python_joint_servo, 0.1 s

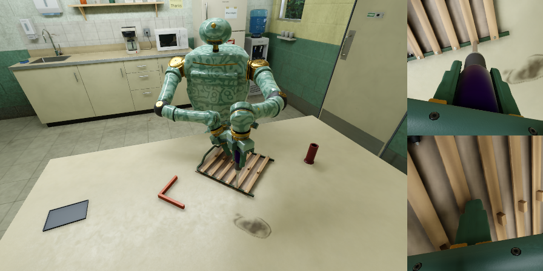R joints 71 6 -89 95 -150 73 -90, 427 143 35, 16 48 -86, 28 82 51, 0. L joints 88 23 -62 60 114 -130 32, 635 215 169, 0 1 -100, 72 69 1, 36. Torso joints 261. Base. Camera 1240 258 692, -80 -24 -55, -27 96 -3
right.servo_j([1.247, 0.097, -1.549, 1.654, -2.611, 1.267, -1.576])
right.gripper.move(0.000)
left.servo_j([1.532, 0.401, -1.085, 1.052, 1.995, -2.262, 0.563])
left.gripper.move(0.036)
torso.move(0.261)
base.move(0.000, 0.000, 0.000)

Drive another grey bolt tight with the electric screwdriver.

right.servo_j([1.240, 0.091, -1.555, 1.638, -2.609, 1.263, -1.581])
left.servo_j([1.527, 0.401, -1.082, 1.049, 1.988, -2.254, 0.555])
left.gripper.move(0.026)
